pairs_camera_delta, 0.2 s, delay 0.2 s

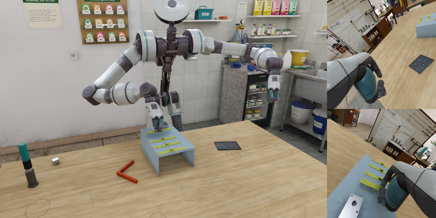R -31 128 1281, 4 96 28, 25 26 -93, 0, tips 24 46 132, 27 70 135, 9 56 79. L 668 -44 1389, 1 93 37, 18 -36 91, 1, tips 24 -43 133, 27 -74 135, 9 -54 92. Base. Camera 752, -1 -93 -37

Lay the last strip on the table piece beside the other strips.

R: position x=+0 y=+4 z=+1 rotation rx=-0.1 ry=-0.4 rz=-0.2 grip=+1 thumb thumb_x=+2 thumb_y=+7 thumb_z=-3 index index_x=+1 index_y=-6 index_z=-3 middle middle_x=+0 middle_y=+0 middle_z=+0 | L: position x=+0 y=+0 z=+0 grip=+1 thumb thumb_x=+0 thumb_y=+0 thumb_z=+0 index index_x=-1 index_y=+0 index_z=+0 middle middle_x=+0 middle_y=+0 middle_z=+0
